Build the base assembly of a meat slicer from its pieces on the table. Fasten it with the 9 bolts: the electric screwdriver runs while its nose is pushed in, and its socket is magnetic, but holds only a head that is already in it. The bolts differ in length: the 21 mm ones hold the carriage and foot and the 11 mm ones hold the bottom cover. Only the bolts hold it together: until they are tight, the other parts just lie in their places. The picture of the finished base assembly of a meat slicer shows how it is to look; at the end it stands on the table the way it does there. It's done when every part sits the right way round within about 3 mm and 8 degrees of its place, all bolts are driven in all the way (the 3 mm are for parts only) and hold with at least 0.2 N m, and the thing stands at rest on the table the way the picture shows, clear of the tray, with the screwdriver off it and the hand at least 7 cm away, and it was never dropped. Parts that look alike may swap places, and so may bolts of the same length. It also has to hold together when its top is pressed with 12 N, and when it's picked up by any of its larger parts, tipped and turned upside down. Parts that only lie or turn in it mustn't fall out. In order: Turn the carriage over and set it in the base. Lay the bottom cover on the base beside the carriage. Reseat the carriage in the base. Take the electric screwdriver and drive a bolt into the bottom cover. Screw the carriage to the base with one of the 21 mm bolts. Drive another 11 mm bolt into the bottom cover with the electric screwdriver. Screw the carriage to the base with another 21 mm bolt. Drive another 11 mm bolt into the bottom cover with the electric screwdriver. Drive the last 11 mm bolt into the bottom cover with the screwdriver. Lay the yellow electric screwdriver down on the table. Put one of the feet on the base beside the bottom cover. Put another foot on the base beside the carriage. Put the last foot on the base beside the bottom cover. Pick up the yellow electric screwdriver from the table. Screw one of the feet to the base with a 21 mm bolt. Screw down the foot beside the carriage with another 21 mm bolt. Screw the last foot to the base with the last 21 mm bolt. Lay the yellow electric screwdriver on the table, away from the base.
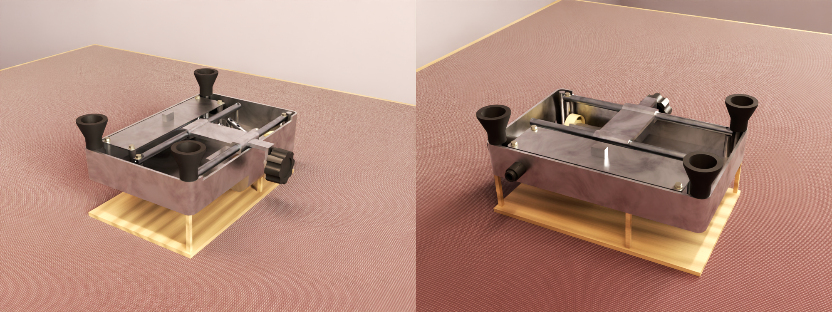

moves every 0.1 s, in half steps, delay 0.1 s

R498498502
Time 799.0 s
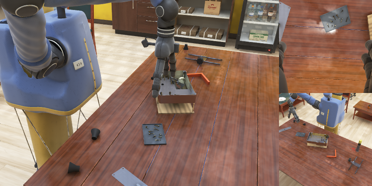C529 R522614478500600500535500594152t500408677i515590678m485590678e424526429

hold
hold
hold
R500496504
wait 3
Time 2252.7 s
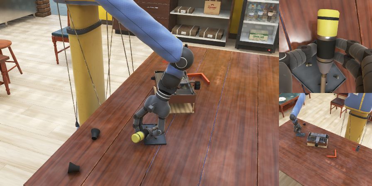C529 R506677482464593490423476559031t500473677i515527678m485527678e456530514

R498494504490494484500
R498494504490496484500
R498494504490496484500
R496494504490494484500
R496494504490496486500
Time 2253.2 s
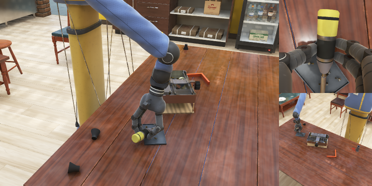C529 R505677482477595480418492557031t500474677i515527678m485527678e443526511

R496492504494498490500
R500494504
hold
hold
hold
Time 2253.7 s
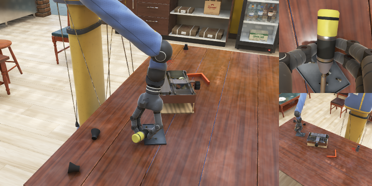C529 R505677482483596476417499555031t500474677i515527678m485527678e437524510

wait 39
Ri500483494
hold
hold
hold
hold
hold
hold
hold
R498490500
R496484496
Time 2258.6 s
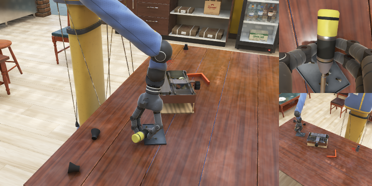C529 R505677482483596477417499555031t500474677i515527678m485527678e436524510

R492476498498500502500
R488466504492500504500
R486462512490500506500
R484464518490500508500
R486472516490500506500
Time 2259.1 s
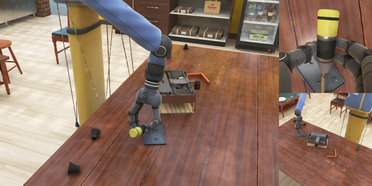C529 R502671482480594472417499555031t500474677i515527678m485527678e434521510

hold
R498492504
hold
hold
hold
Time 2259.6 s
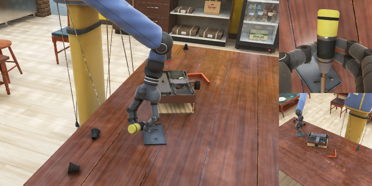C529 R501668483479592468417500555031t500474677i515527678m485527678e434521510

Rm500483495
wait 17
Rm500483494
hold
hold
hold
hold
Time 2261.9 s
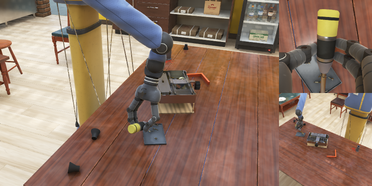C529 R501668483479592468417499555031t500474677i515527678m485527678e434521510

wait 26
R500490508502502498500
R504482518502510492500
R508472526504518486500
R510464534506522482500
R514458536506526478500
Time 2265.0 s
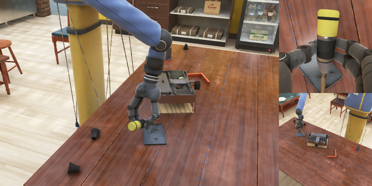C529 R502666486481594471421503561031t500474677i515527678m485527678e431519509

R516456538508528476500
R516456538508528476500
R518456540508528476500
R518458540508530476500
R520460540510530476500
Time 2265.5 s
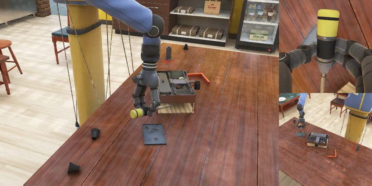C529 R507656496496598480441514579031t500474677i515527678m485527678e419513509

R516460540510530478500
R514462538512528480500
R512464538516528480500
R514466536516530482500
R516466536518530482500
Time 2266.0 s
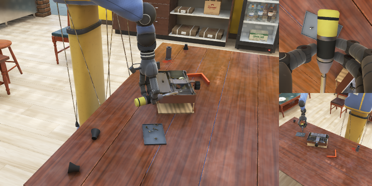C529 R512647506511599489468514594031t500474677i515527678m485527678e408509510

R516470538518528482500
R512472536518528482500
R514474538518530482500i500483495
R512472536518530482500
R514472540518528482500
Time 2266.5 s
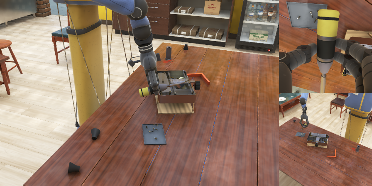C529 R517640516525597499497502600031t500473677i515527678m485527678e400505512

R514472538520528484500
R514472538522528486500
R514474534522528486500
R512476534524526488500
R512476534524526488500
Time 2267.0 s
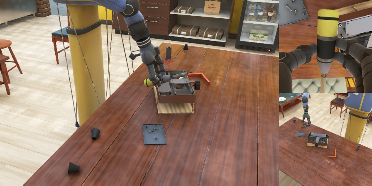C529 R522634526539592508523482596031t500474677i515527678m485527678e393501513

R514478536526526488500
R514478538526526488500
R514476538524528488500
R516474538524528488500
R516474540526526488500
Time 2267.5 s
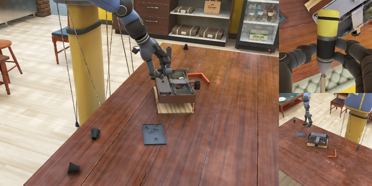C529 R527629535552584516542459581031t500473677i515527678m485527678e389499515

R516478538526524488500
R516482536526524490500
R516484534528524492500
R514484534530522492500
R514484534530522492500
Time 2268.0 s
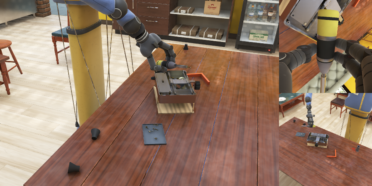C529 R532624545563574522554438556031t500473677i515527678m485527678e387499515

R512484534530522492500
R512486534530522492500
R512486534530522492500
R512484536530522492500
R514484538528522492500
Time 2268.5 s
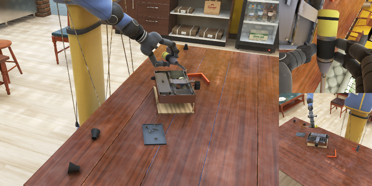C529 R537620553573563527558422524030t500473677i515527678m485526678e387500515

R514484538530522492500
R514484538530520492500
R514486538532520492500
R514490536532518494500
R514492536532518494500
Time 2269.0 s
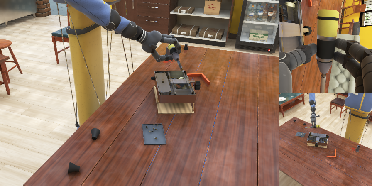C529 R542617563582550528554417489030t500473677i515527678m485526678e390503514

R516492536534518492500
R516490536534518492500e530524494
R514490536532516494500i500484495
R514486536532516494500
R510490538534518494500
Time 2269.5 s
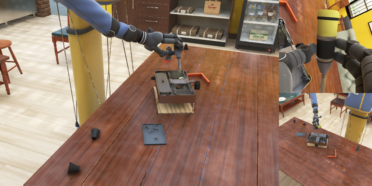C529 R547615571589537527546423455030t500473677i515527678m485526678e397509513

R510488538534518492500
R512490538534516492500
R514494538532514492500e542542498
R516498538534514492500
R518498536534514492500
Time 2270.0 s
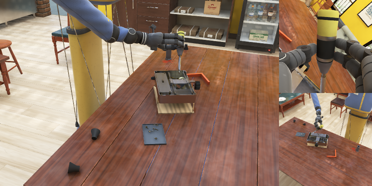C529 R550613580594523523533440427030t500473677i515527678m485526678e405519512

R516502536534512492500
R516502538534512490500
R514502538536512490500
R514502536536512492500
R516500536534514492500
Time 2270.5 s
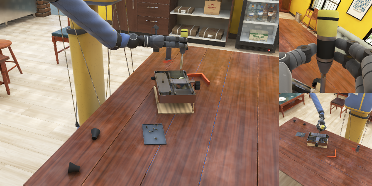C529 R555614589598510517520465408030t500473677i515527678m485526678e417534514

R514500536534514492500
R512502536532512492500e538562522
R510506536528510494500
R508514534520508494500
R502524530510504496500
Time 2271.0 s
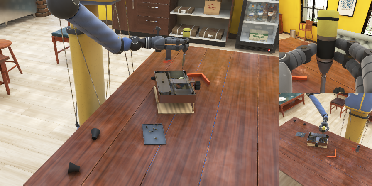C529 R559615597600499508508494400030t500473677i515527678m485526678e427551519

R500526526504502498500
R498522520
R498510512
hold
hold
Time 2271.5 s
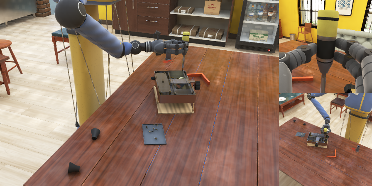C529 R560621603600497506506499400030t500473677i515527678m485526678e431560523

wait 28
Rm500484495
hold
hold
hold
hold
hold
hold
hold
hold
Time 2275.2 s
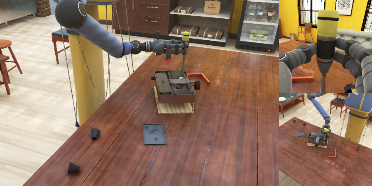C529 R560621603600497506506499400030t500473677i515527678m485526678e431560523

hold
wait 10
R500498504
R504502512
R508508518500500498500
R508510516e516514508
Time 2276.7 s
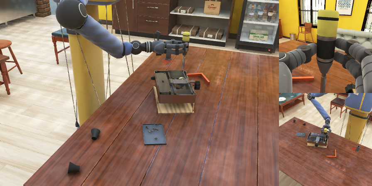C529 R561622604600497506506499400030t500473677i515527678m485526678e431561523

R504508508
R500502504
hold
hold
hold
hold
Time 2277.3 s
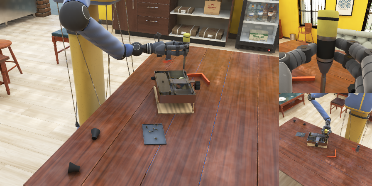C529 R561624605600496506506499400030t500473677i515527678m485526678e434564525

hold
hold
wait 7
R500496502
R502496502
hold
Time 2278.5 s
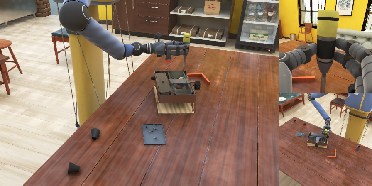C529 R562624605600496506506499400030t500473677i515527678m485526678e434564525

hold
hold
hold
hold
hold
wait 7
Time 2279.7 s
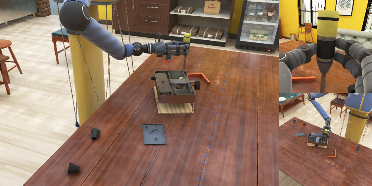C529 R562624605600496506506499400030t500473677i515527678m485526678e434564525

hold
hold
hold
hold
hold
R498496502
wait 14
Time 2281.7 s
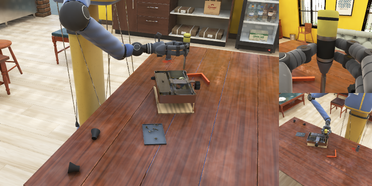C529 R562624605600496506506499400030t500473677i515527678m485526678e434564525

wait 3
R498498502
R498502504
R500508504
R500512502e500516496
R498514502
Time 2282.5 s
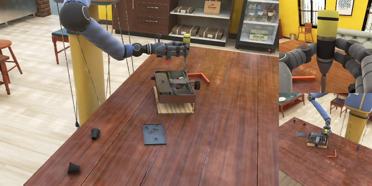C529 R562625605600496506506499400030t500473677i515527678m485526678e434564525

R498512502e498518496
R500504502
R498504504
R498496502
hold
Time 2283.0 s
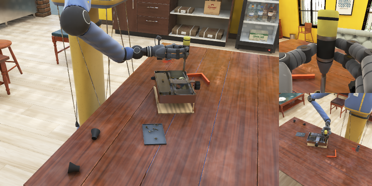C529 R562628605600496506506499400030t500473677i515527678m485526678e434568525

hold
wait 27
Rt500522491
hold
hold
hold
